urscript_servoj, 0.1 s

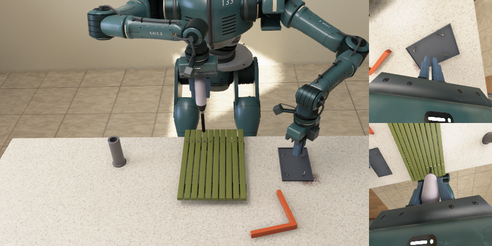R joints 107 18 -93 96 107 -90 76, 421 -17 247, 0 0 -100, 3 -100 0, 34. L joints 63 52 -67 93 76 -90 -92, 487 283 71, -1 -6 -100, -78 63 -3, 8. Torso joints 345. Base. Camera 1444 103 988, -76 -13 -64, -10 99 -9
servoj([1.8707, 0.3180, -1.6311, 1.6756, 1.8628, -1.5754, 1.3206]) # right
rq_move(177) # right
servoj([1.0969, 0.9035, -1.1634, 1.6169, 1.3338, -1.5759, -1.6015]) # left
rq_move(236) # left
set_torso([0.345])
set_base([0.000, 0.000, 0.0000])

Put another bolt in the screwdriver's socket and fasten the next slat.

servoj([1.8722, 0.3180, -1.6296, 1.6754, 1.8644, -1.5769, 1.3208]) # right
rq_move(254) # right
servoj([1.1231, 0.8945, -1.1820, 1.5902, 1.3278, -1.5861, -1.9107]) # left
rq_move(234) # left
